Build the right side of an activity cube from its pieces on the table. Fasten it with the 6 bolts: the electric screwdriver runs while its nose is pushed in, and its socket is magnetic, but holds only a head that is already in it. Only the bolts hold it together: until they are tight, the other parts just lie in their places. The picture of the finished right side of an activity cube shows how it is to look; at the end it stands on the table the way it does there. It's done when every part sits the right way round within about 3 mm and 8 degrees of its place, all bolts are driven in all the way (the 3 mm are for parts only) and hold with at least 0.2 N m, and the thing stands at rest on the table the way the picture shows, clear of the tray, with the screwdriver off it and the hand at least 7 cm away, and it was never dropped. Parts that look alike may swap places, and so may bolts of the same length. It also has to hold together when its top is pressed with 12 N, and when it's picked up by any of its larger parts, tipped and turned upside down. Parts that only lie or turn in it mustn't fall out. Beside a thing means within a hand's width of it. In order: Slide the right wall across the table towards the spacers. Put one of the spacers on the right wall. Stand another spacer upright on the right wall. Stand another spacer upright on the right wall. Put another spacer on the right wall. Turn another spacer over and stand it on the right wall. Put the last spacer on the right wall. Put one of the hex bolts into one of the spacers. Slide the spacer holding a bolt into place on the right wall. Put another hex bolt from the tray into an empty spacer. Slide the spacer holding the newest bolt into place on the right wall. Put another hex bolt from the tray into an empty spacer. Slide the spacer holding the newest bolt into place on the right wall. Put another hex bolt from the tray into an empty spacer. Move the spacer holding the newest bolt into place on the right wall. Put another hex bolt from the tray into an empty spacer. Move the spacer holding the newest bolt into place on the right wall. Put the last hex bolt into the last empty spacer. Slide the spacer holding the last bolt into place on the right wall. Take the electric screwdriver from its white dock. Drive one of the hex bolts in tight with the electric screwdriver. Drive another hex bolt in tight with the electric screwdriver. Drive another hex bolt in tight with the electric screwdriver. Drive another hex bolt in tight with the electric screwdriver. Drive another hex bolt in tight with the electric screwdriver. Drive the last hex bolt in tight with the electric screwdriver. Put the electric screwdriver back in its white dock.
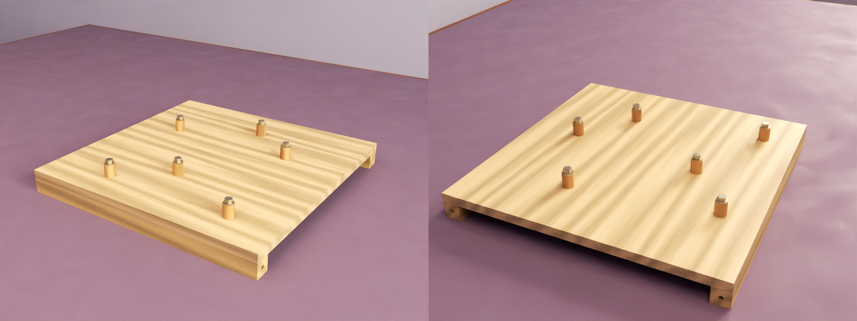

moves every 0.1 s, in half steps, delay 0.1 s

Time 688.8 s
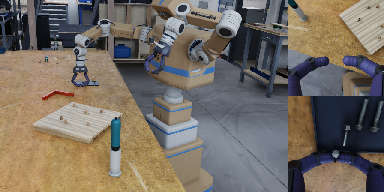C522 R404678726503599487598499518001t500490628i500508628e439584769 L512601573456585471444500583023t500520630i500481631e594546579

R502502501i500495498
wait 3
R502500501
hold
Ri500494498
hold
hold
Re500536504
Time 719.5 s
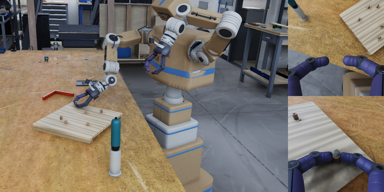C522 R417668624427549451445501583011t500486630i500514631e457596702 L513601573456585471444500583023t500520630i500481631e594546579

Rt500494500i500506500
Ri500504500
hold
hold
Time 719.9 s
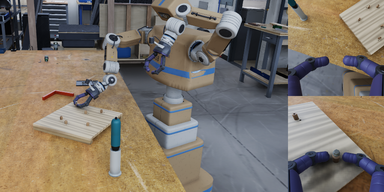C522 R417668624427549451445501583023t500480630i500519630e457596702 L513601573456585471444500583023t500520630i500481631e594546579

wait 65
R501492503
R501482503
R501470503
R502462504
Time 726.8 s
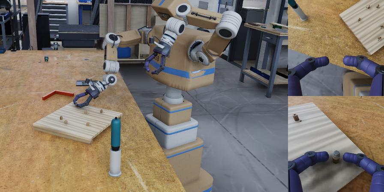C522 R417666624427548451445501583023t500480630i500519630e456594703 L513601573456585471444500583023t500520630i500481631e594546579

R501458514499504495500
R498456527495506488500t500501500i500499500
R494470550489514475500
R492486574484522463500i500500501
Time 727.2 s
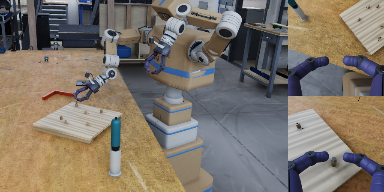C522 R417658627429552452447506585022t500480630i500519630e451589708 L513601573456585471444500583023t500520630i500481631e594546579

R488494595481532454500t500503499i500497499
R486496603480536451500t500504498i500495497
R488498609482540448500t500505498i500493497
R489498607484542449500t500503499i500496498
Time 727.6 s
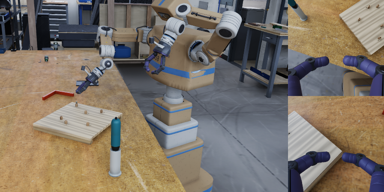C522 R415657647438567459474532591015t500484629i500515629e441587727 L513601573456585471444500583023t500520630i500481631e594546579

R489498607487546451500t500503499i500496499
R487498609487548451500t500497502i500503503
R489502607491550453500t500498502e489492575
R488506609494552455500i500503502e495480569 Le496500500
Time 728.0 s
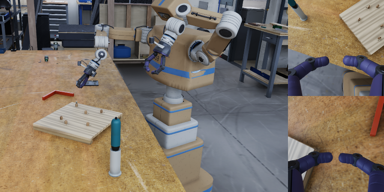C522 R412658669453582468516543589012t500485629i500513629e437586744 L513601573456585471444500583023t500520630i500481631e594546579

R489512607496554456500e499476562
R489520610497556457500t500501500i500499500e501484558 Le496512502
R486512608500556461500
R488520609504556461500i500499500e504494544
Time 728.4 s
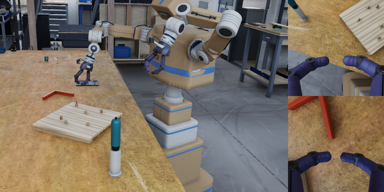C522 R410661691470593480561534572014t500484630i500515630e437583758 L513602573456585471444500583023t500520630i500481631e594547579

R486514603507556465500t500502499i500497499e504484533
R488518604510556467500t500504498i500495497e506480522
R490516605510554471500t500505498i500493497e506480517
R489516607512552475500t500504498i500494497
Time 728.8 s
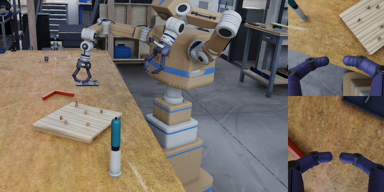C522 R408666713489599493590513542007t500487629i500511629e439580765 L512602573456585471444500583023t500520630i500481631e594547579

R488512600510538483500t500498502i500503503
R491518590507522488500i500505503
R495518564503510495500
R498520538
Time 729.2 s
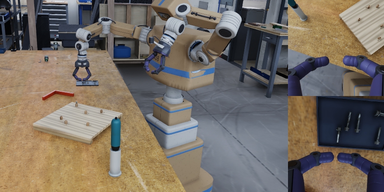C522 R406669733500600500598500519008t500487630i500512630e440581772 L512601573456585471444500583023t500520630i500481631e594546579

R501512519
hold
hold
hold
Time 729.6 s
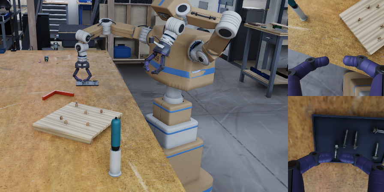C522 R405672737500600500598500519010t500487630i500513630e440583773 L512601573456585471444500583023t500520630i500481631e594546579

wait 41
R503498499
R504502500
R504508500
R504516500
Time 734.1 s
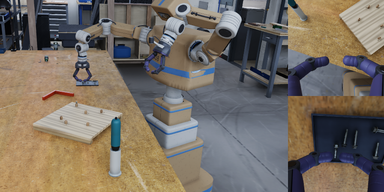C522 R406673737500600500598500519010t500487630i500513630e440583773 L512601573456585471444500583023t500520630i500481631e594546579

R503520499
R502516501
R502510501
hold
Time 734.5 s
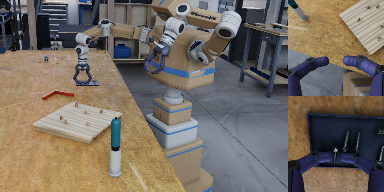C522 R406677736500600500598499519010t500487630i500513630e440585773 L512601573456585471444500583023t500520630i500481631e594546579

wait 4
Rt500499501
hold
Ri500501501
hold
hold
hold
Rt500502499i500497499
Rt500504498i500494497
Rt500505497i500492496
Rt500504498
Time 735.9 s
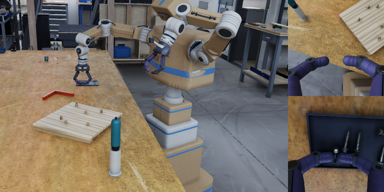C522 R406677736500600500598500519002t500490628i500508628e440585773 L512601573456585471444500583023t500520630i500481631e594546579

R502498501t500503500i500497499
Rt500501501i500499501
R503500502
Ri500499501
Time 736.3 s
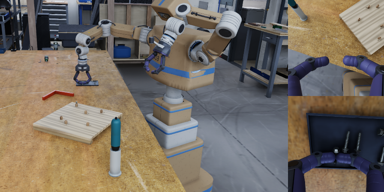C522 R406677736500600500598500519000t500491628i500508628e440585773 L512601573456585471444500583023t500520630i500481631e594546579

hold
R502500501
Rt500502500i500497499
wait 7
Re498538503
hold
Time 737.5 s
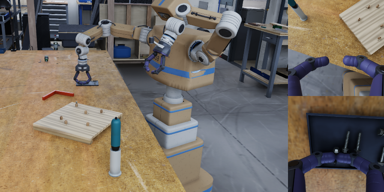C522 R406677736500600500598500519000t500491629i500507629e439587773 L512601573456585471444500583023t500520630i500481631e594547579

hold
hold
hold
R503498502
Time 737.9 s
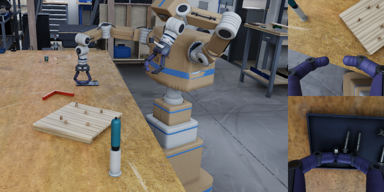C522 R406677737500600500598500519000t500491629i500507629e440590774 L512601573456585471444500583023t500520630i500481631e594547580

R504492500
R503484499
R503476499502500501500t500502499i500496499e500480493
R504474498504500500500t500503499i500495498
